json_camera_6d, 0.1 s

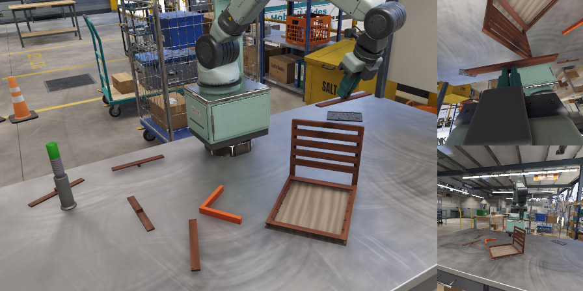R 349 -149 1038, -17 64 75, -88 24 -40, 7. Camera 656, -6 -89 -44
{"arm": {"position": [0.349, -0.149, 1.038], "rotation": [0.435, 0.731, -0.526, -0.884, 0.236, -0.404], "gripper": 0.007}}

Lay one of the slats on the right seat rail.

{"arm": {"position": [0.331, -0.110, 1.016], "rotation": [0.284, 0.771, -0.569, -0.953, 0.160, -0.259], "gripper": 0.004}}
